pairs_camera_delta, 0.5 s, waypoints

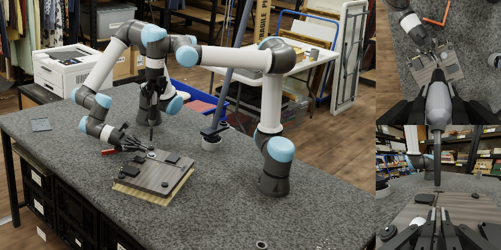R -204 103 1812, 92 38 -7, -24 40 -88, 8. L -145 -105 1701, -9 89 45, 71 -26 65, 32. Camera 1032, 9 -89 -44

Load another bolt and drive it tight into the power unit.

R: position x=-3 y=+0 z=+1 rotation rx=-0.3 ry=-0.2 rz=+0.3 grip=+1 | L: position x=+1 y=+0 z=-1 rotation rx=+0.0 ry=-0.4 rz=-0.2 grip=-10
